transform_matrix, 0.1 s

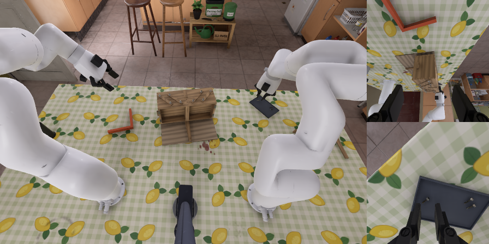R 608 -426 57, 0 0 -100, -60 -80 -1, 22. L 479 353 256, 0 -57 -82, 100 0 0, 75. Camera -89 3 796, 55 2 -83, 4 -100 0
right matrix: 0.800 -0.600 0.003 0.608 -0.600 -0.800 0.005 -0.426 0.000 -0.006 -1.000 0.057; gripper: 0.022
left matrix: 0.001 1.000 0.001 0.479 0.821 0.000 -0.571 0.353 -0.571 0.002 -0.821 0.256; gripper: 0.075

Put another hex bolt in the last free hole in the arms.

right matrix: 0.527 -0.850 0.004 0.610 -0.850 -0.527 -0.001 -0.426 0.003 -0.002 -1.000 0.064; gripper: 0.011
